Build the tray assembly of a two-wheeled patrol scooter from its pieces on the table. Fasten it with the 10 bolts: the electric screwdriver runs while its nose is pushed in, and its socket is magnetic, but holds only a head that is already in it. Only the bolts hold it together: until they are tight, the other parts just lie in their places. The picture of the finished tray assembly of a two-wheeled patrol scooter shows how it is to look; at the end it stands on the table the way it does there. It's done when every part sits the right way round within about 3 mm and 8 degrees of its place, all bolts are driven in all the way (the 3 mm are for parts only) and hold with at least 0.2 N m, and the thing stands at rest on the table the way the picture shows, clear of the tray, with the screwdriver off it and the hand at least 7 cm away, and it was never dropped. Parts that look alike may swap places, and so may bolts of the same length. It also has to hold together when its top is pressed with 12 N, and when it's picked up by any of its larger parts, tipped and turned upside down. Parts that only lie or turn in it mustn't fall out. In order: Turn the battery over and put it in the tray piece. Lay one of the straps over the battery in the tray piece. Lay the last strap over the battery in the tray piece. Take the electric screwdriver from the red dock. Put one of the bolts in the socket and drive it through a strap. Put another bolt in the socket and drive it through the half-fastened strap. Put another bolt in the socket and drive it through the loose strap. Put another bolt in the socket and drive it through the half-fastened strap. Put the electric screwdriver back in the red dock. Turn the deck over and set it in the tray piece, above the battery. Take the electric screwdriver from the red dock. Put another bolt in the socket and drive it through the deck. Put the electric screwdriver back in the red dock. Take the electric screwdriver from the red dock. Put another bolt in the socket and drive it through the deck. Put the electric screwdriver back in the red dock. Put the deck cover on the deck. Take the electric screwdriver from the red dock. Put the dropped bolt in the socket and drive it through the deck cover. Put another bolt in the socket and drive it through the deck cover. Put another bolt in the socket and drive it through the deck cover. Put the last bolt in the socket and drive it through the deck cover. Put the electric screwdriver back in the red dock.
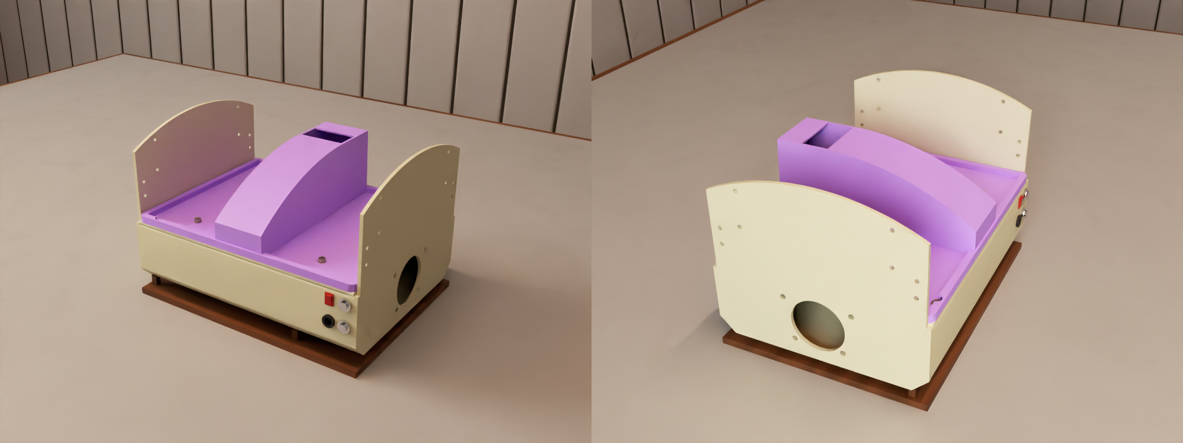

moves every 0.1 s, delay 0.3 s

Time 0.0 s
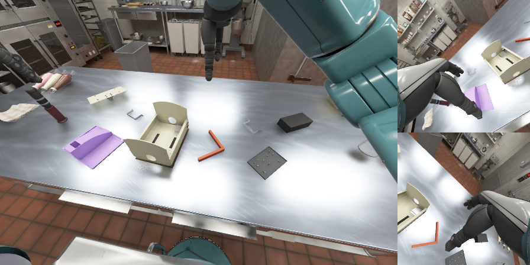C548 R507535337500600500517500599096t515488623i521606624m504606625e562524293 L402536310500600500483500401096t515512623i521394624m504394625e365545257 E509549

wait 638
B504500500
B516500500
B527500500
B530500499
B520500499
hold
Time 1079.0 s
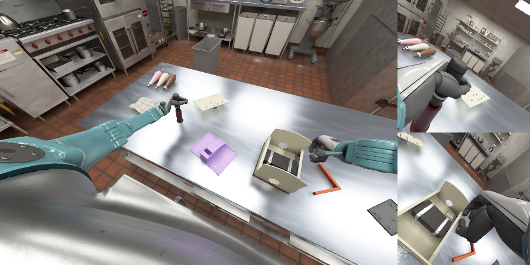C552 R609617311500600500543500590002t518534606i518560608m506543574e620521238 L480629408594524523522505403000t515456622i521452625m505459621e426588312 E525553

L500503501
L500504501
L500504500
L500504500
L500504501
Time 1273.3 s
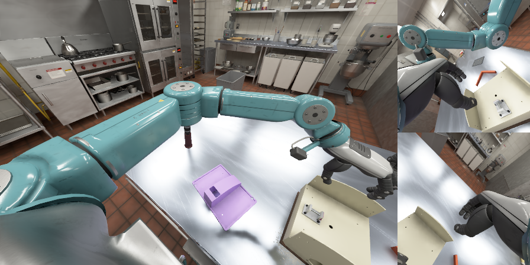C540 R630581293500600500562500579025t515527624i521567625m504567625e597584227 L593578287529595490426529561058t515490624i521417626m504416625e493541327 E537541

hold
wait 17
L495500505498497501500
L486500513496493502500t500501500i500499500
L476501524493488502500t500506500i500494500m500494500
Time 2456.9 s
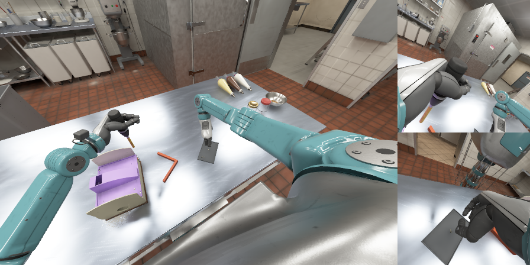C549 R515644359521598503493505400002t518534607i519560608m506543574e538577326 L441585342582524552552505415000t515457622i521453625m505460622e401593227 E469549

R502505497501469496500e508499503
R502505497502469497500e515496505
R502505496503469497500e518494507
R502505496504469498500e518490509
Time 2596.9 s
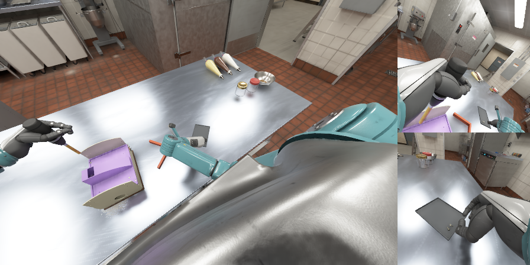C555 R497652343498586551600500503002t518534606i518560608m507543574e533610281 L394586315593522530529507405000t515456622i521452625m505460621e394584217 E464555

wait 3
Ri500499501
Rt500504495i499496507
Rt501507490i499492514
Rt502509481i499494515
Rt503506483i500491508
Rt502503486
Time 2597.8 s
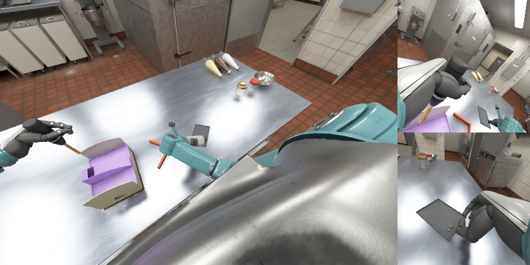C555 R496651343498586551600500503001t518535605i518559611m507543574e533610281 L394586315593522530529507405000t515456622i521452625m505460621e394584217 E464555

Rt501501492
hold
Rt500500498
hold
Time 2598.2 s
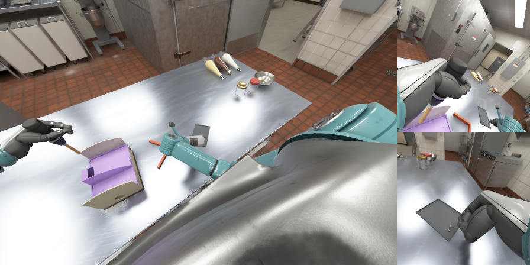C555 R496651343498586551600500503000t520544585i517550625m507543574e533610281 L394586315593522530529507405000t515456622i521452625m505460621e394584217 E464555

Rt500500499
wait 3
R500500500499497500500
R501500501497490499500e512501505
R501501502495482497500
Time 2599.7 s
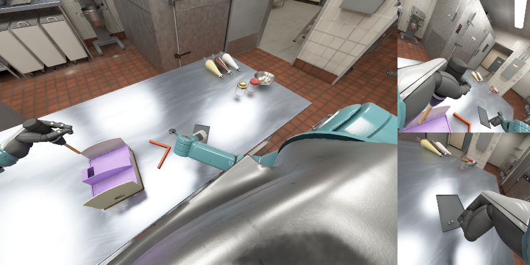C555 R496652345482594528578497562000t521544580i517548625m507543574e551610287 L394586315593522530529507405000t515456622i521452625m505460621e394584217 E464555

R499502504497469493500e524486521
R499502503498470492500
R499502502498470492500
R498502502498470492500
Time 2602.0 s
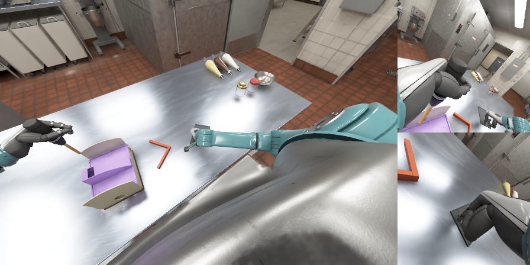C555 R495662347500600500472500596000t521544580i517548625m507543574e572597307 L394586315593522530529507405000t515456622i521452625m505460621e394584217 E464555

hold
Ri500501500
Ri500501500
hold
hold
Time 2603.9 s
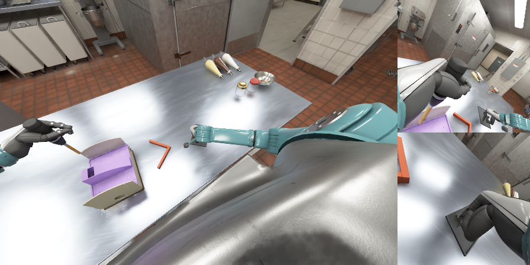C555 R494662352500600500472500596000t521544580i518548625m507543574e570597309 L394586315593522530529507405000t515456622i521452625m505460621e394584217 E464555

R499473499
R500475499
R501482499
R501491500
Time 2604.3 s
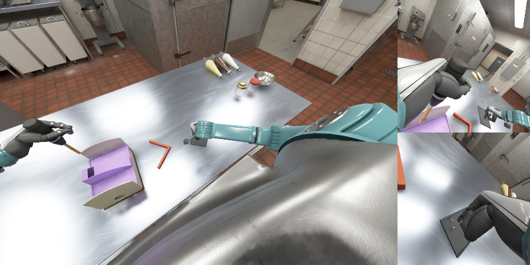C555 R495655354500600500472500596000t521544580i518548625m507543574e572595310 L394586315593522530529507405000t515456622i521452625m505460621e394584217 E464555

hold
R500500500
hold
hold
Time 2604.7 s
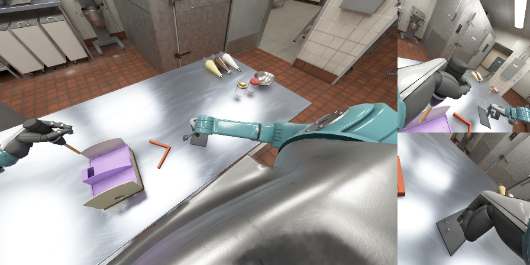C555 R495649353500600500472500596000t521544580i518548625m507543574e573593312 L394586315593522530529507405000t515456622i521453625m505460621e394584217 E464555

hold
Rt500500501i499501501
Rt500500511i498512503
Rt498488533i497532504
Rt495462542i498545502
Rt495450530i499545496
Rt497457510i501531495
Rt499476499
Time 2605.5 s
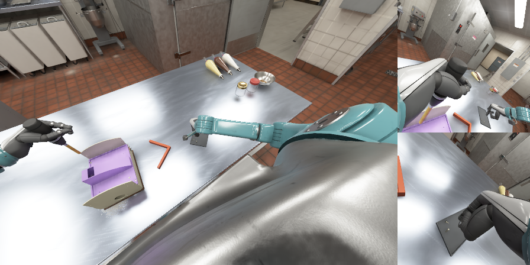C555 R495649353500600500472500596000t521544587i516554626m507543574e573593312 L394586315593522530529507405000t515456622i521453625m505460621e394584217 E464555

hold
Rt500496499
hold
hold
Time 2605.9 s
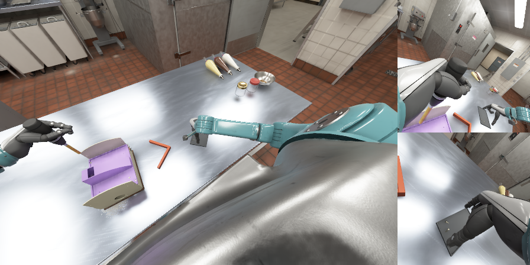C555 R495649353500600500472500596067t515492624i516604624m507543574e573593312 L394586315593522530529507405000t515456622i521453625m505460621e394584217 E464555

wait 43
R500500500500501500500
R500500499501506502500
R501500498501513504500t500502501i500498501
R501501496501521506500t500508502i499493502e492511489
R501502495501526507500t500511501i499489501
R501502494502529508500t500512501i500488501
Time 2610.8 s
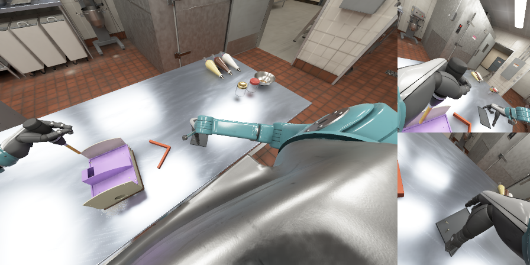C555 R495649353499600500476499597072t515488623i516606624m507543574e573594311 L394586315593522530529507405000t515456622i521453625m505460621e394584217 E464555

R502502494502530508500t500510498i500491498
R503502494502530508500t500509493i500490490
R502502494502529508500t500511485i501488483e481513482
R502503493503529507500t500510485i501490485
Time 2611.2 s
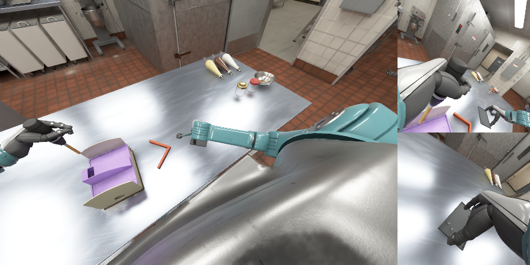C555 R495649351489599504512497599054t516499625i515593626m507543574e568600305 L394586315593522530529507405000t515456622i521453625m505460621e394584217 E464555

R501502493504529507500t501509489i501491492
R501502492505530506500t501512495i501490498
R500502492507530504500i501490500e472508485
R500503493508529503500t501511499i501488500
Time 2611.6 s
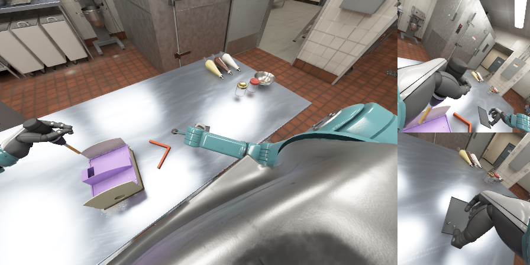C555 R495650349481597514553498584032t516513612i516578610m507543574e560606296 L394586315593522530529507405000t515456622i521453625m505460621e394584217 E464555

R500502493508529503500i501494499
R500502493508530504500i501494500
R500502493508530504500t500505500i500497500
R500504494507527503500t500499500i501497499
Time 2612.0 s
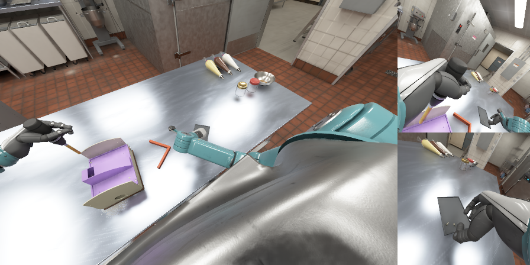C555 R496651347484594531585497553014t517525607i517566608m507543574e549610289 L394586315593522530529507405000t515456622i521453625m505460621e394584217 E464555

R499507495506524503500t501505497i502490495m500500498
R499511497504515502500t501513492i503484490m500500497e483497499
R500515499502506500500t502518490i503484490m500500497
R501511500t500497503i498509505m499500502
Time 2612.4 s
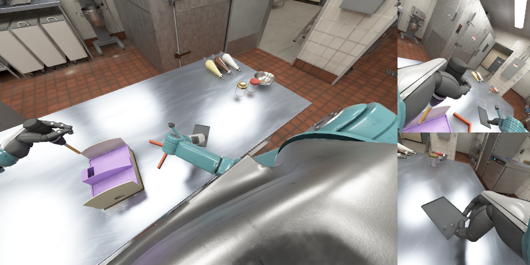C555 R496652344495589546599499512005t517532607i518560608m507543574e535610284 L394586315593522530529507405000t515456622i521453625m505460621e394584217 E464555

Rt499496503 Li496534476
Rt499495503m500500502
Rt500498502i499503501m500500501
hold
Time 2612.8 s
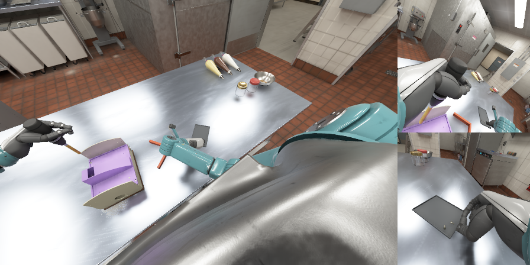C555 R496657344501586550600500498000t518539603i520551603m506543571e530609283 L394586315593522530529507405000t515456622i521453625m505460621e394584217 E464555

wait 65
R500502503
R499507510500501501500
R499511514
R499513512
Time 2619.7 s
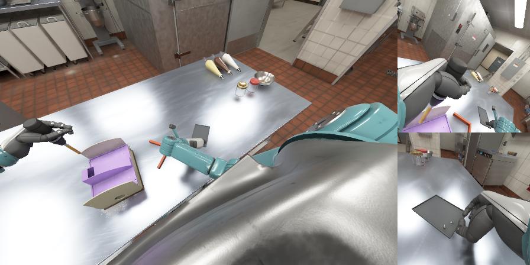C555 R496657344501587550600500499002t518535607i518559608m506543574e531609283 L394586315593522530529507405000t515456622i521453625m505460621e394584217 E464555

R500513507
R499513503
R499510501
R499505500
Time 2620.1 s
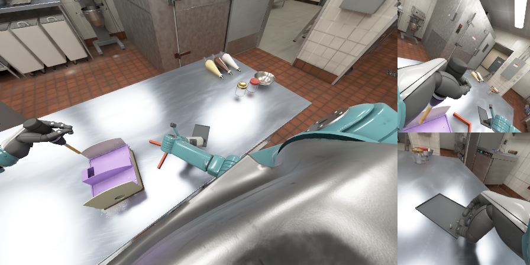C555 R496661348501587550600500498002t518535607i518559608m506543574e528608286 L394586315593522530529507405000t515456622i521453625m505460621e394584217 E464555

hold
hold
hold
hold
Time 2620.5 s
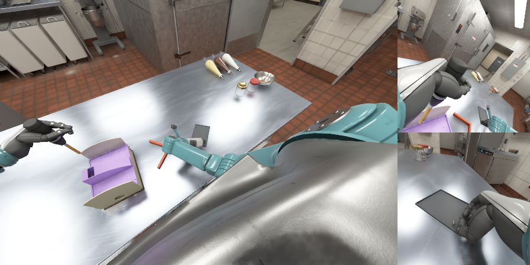C555 R496665349501587550600500498002t518535607i518559608m506543574e527607287 L394586315593522530529507405000t515456622i521453625m505460621e394584217 E464555

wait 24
R501501500
R501502501
R502503501
R501503501
R501504500
R501503500
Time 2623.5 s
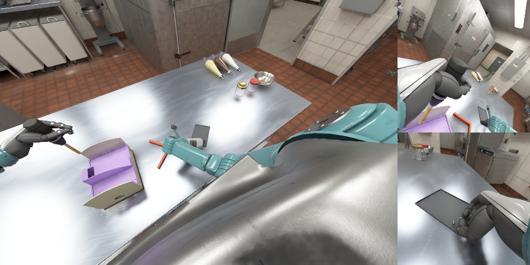C555 R496666349501587550600500498002t518535607i518559608m506543574e527607287 L394586315593522530529507405000t515456622i521453625m505460621e394584217 E464555

R500500500
Rt499499500
R500500500
hold
hold
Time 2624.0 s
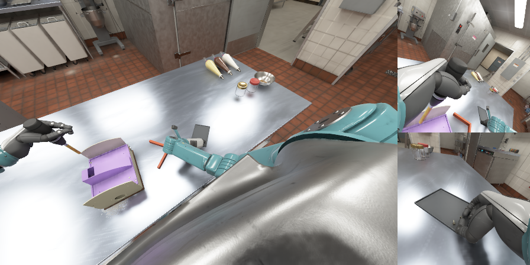C555 R496667350501587550600500498002t518535606i518559607m506543574e527607287 L394586315593522530529507405000t515456622i521453625m505460621e394584217 E464555

hold
hold
hold
R501500500
hold
R501501500
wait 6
Re496500494
Ri500501501
R501502500500499499500t500501500i500499500
R501502500t500503499i500498499m500500499
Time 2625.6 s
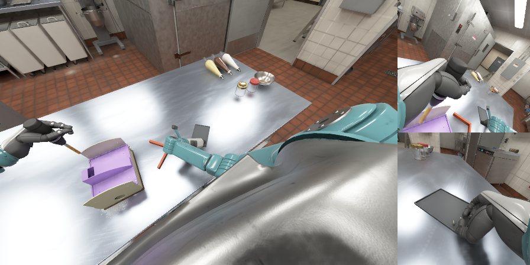C555 R496667350501587550600501498002t518534606i518559608m506543574e527607287 L394586315593522530529507405000t515456622i521453625m505460621e394584217 E464555

R501503499t500504499i500497499m500500497e502500503
hold
Ri500498499m500500497
Rm500500497
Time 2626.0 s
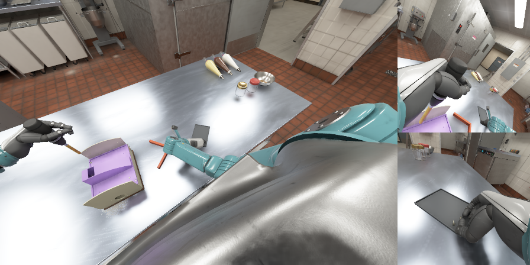C555 R496667350501587550600500499001t518535606i518558607m506543573e526608285 L394586315593522530529507405000t515456622i521453624m505460621e394584217 E464555

Rt499501500m500500497
Rt499501500i500499500m500500497
R501502500m500500497e501500505
Rt499501500
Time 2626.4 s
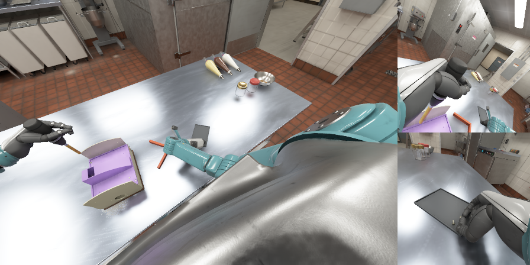C555 R496667350501587550600500498000t519538605i519556606m506543569e527608286 L394586315593522530529507405000t515456622i521453624m505460621e394584217 E464555

Rt499502500i500499500m500501498
hold
Rm500501499
R500503500
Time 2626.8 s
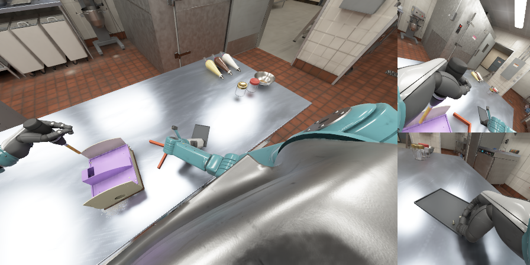C555 R496667350501587550600500498000t519538605i519555606m506543566e527607287 L394586315593522530529507405000t515456622i521453624m505460621e394584217 E464555

Rt499501500i500499501
hold
hold
Rt499501500i500499500
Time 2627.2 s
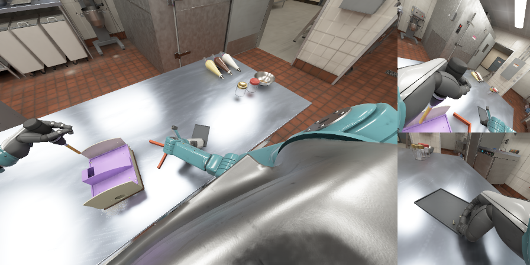C554 R496667350501586550600500498000t519540605i519554606m506544565e527607287 L394586315593522530529507405000t515456622i521453624m505460621e394584217 E464555

hold
hold
hold
hold
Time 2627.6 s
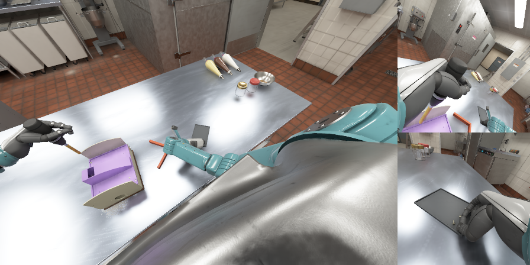C554 R496667350501586550600500498000t519540605i519554606m506544565e527607287 L394586315593522530529507405000t515456622i521453624m505460621e394584217 E464555

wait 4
R501502500
hold
R501501499500501500500
R501500499t499502500
R500499499i500499500
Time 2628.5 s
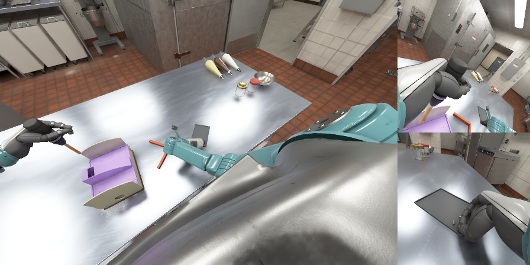C555 R496667350501587550600500498000t519540605i519554606m506544565e527607287 L394586315593522530529507405000t515456622i521453624m505460621e394584217 E464555

R500498499
R500496500i501498499
R500494500t500502499
R500492500
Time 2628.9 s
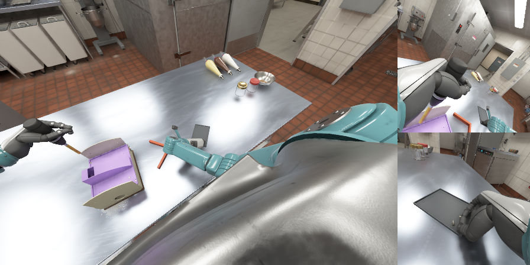C555 R497667349501587550600500497000t518541605i519554607m506544565e527607287 L394586315593522530529507405000t515456622i521453624m505460621e394584217 E464555

R500491500
hold
hold
hold
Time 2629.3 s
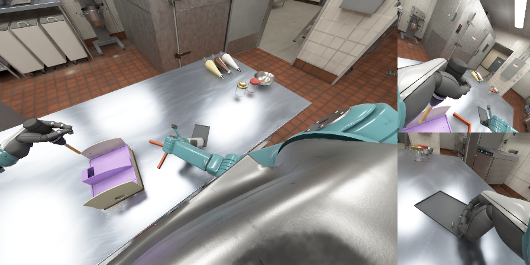C555 R496664349501587550600500498000t518541605i520554607m506544565e528608286 L394586315593522530529507405000t515456622i521453624m505460621e394584217 E464555

hold
hold
Rt501502499
hold
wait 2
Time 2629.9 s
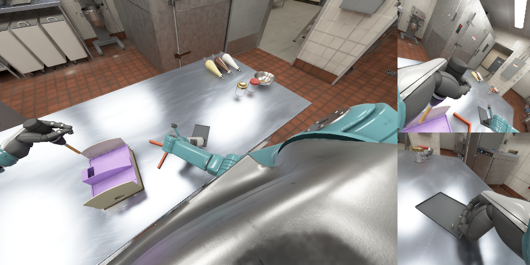C555 R497663349501587550600500498000t518541605i520554607m506544565e528608286 L394586315593522530529507405000t515456622i521453624m505460621e394584217 E464555

hold
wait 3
Ri500498499
hold
hold
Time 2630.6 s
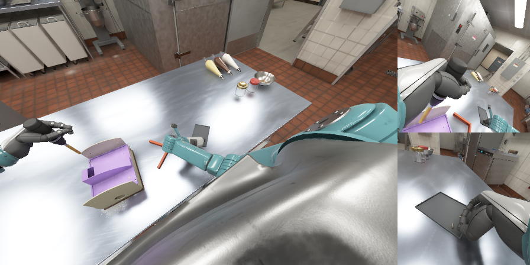C555 R496663349501587550600500498000t518541605i520554607m506544565e528608286 L394586315593522530529507405000t515456622i521453624m505460621e394584217 E464555

hold
hold
hold
hold
hold
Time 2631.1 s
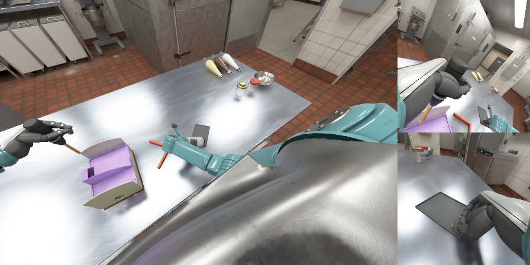C555 R496663349501587550600500498000t518541605i520554607m506544565e528608286 L394586315593522530529507405000t515456622i521453624m505460621e394584217 E464555

Li496534477
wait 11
Rt501502499
hold
hold
hold
hold
hold
hold
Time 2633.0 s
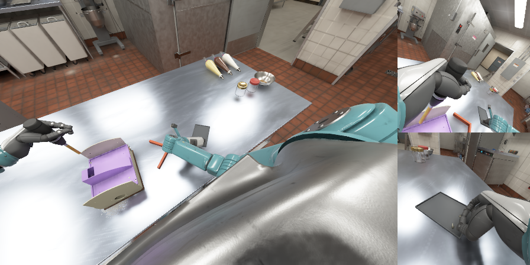C555 R497663349501587550600500498000t519541605i520554607m506544565e528608286 L394586315593522530529507405000t515456622i521452625m505460621e394584217 E464555

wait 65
R500494500
R500483500
R498471499501497501500
R495462498504492502500
R491458498509486504500e523505498
R487458498513480506500
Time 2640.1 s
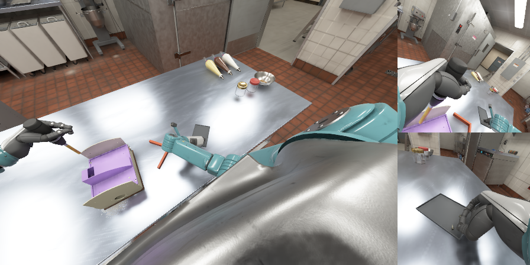C555 R496660349501587550600500498000t519541605i520554607m506544565e529608286 L394586315593522530529507405000t515456622i521453625m505460621e394584217 E464555

R484459497515476506500
R482459496516474507500
R481459496516474507500 L503497501
R482459496516474507500e531499500 L510493505
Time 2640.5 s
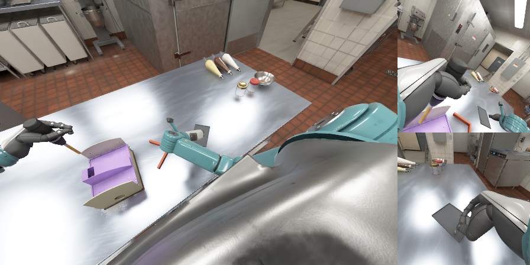C555 R492642349486580559598505517000t519541605i520554607m506544565e538610285 L394586315593522530529507405000t515456622i521453625m505460621e394584217 E464555

R481461497516474508500 L520489511
R479465498515474509500 L533486518
R475472499514474510500 L542487522500499501500
R469479499512474512500 L544489522500498500500
